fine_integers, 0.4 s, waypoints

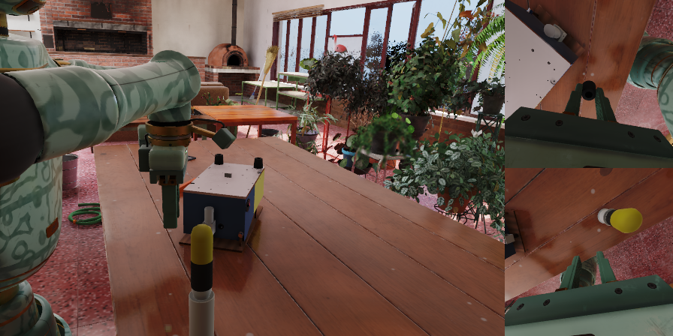R 428 -199 203, 0 0 -100, 0 -100 0, 30. L 375 130 165, 0 0 -100, -97 -22 0, 24. Base. Camera 493 -772 459, 10 95 -29, 99 -10 4
42843,-19889,20323,-31371,-64,9,2953,37541,13002,16487,-24575,19547,-5,2433,0,0,0

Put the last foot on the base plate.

42548,-20865,21523,-31372,-64,13,5153,38954,13066,17087,-24766,19414,42,0,0,0,0
